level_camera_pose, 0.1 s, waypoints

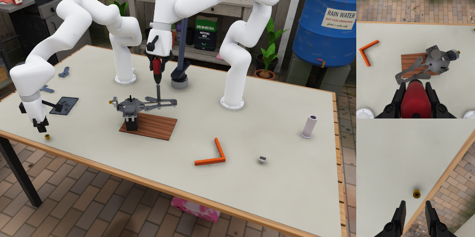R -598 796 919, 1 100 0, 14 0 -99, 37. L -88 579 1059, -14 92 -36, -94 -1 35, 37. Camera 881, 0 64 77, 100 0 0
R351699480501600500514500401037 L478645515486592464406499535037

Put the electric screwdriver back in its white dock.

L478642515486593465407500536000
